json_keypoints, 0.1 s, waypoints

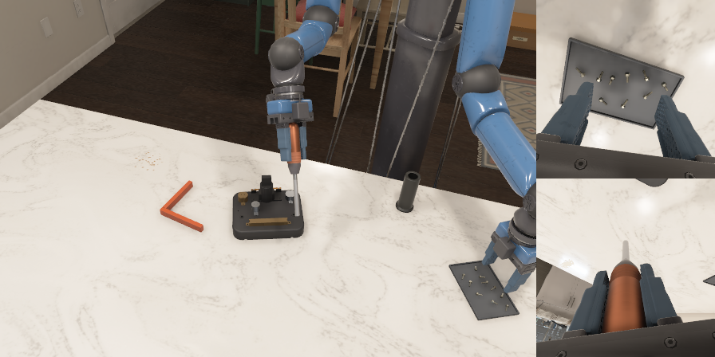R 505 88 1004, 34 50 -80, -94 15 -31, 32. L 293 534 826, 5 -3 -100, 42 91 -1, 66. Base. Camera 1082 658 1674, -49 -55 -68, -75 66 0
{"right": {"points": [464.3, 28.7, 1099.8, 529.8, 84.6, 1012.3, 481.0, 92.3, 996.1]}, "left": {"points": [286.7, 537.5, 945.4, 310.5, 573.3, 825.4, 274.6, 494.9, 825.8]}, "base": [0.0, 0.0, 0.000]}

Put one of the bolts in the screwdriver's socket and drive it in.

{"right": {"points": [464.5, 28.3, 1100.1, 515.1, 86.7, 1007.8, 496.3, 89.7, 1001.5]}, "left": {"points": [292.7, 535.4, 916.8, 307.8, 546.7, 797.2, 295.9, 517.3, 797.1]}, "base": [0.6, 0.2, -0.001]}
